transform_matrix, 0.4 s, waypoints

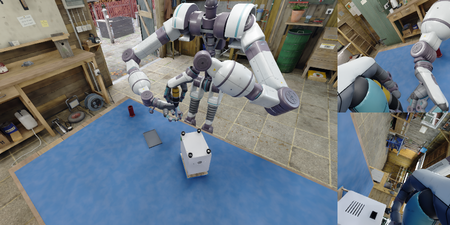R 513 71 198, 52 83 -20, -84 54 5, 0, tips 25 50 133, 28 66 135, 9 56 78. L 506 64 344, 4 -2 -100, -62 78 -4, 26, tips 22 -33 153, 34 -76 154, 8 -82 154. Base. Camera 1087 480 843, -60 -49 -64, -60 80 -5
right matrix: -0.149 -0.840 0.522 0.513 -0.137 0.540 0.830 0.071 -0.979 0.053 -0.195 0.198; gripper: 0.000; thumb: 0.025 0.050 0.133; index: 0.028 0.066 0.135; middle: 0.009 0.056 0.078
left matrix: -0.781 -0.623 0.036 0.506 -0.624 0.781 -0.019 0.064 -0.016 -0.037 -0.999 0.344; gripper: 0.026; thumb: 0.022 -0.033 0.153; index: 0.034 -0.076 0.154; middle: 0.008 -0.082 0.154
base: 0.000 0.000 0.000

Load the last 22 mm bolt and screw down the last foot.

right matrix: -0.149 -0.840 0.522 0.513 -0.136 0.540 0.830 0.071 -0.979 0.053 -0.195 0.198; gripper: 0.001; thumb: 0.025 0.053 0.132; index: 0.029 0.060 0.131
left matrix: -0.905 -0.425 0.024 0.505 -0.425 0.905 -0.029 0.065 -0.010 -0.036 -0.999 0.335; gripper: 0.011; thumb: 0.023 -0.063 0.143; index: 0.032 -0.068 0.151; middle: 0.008 -0.062 0.145
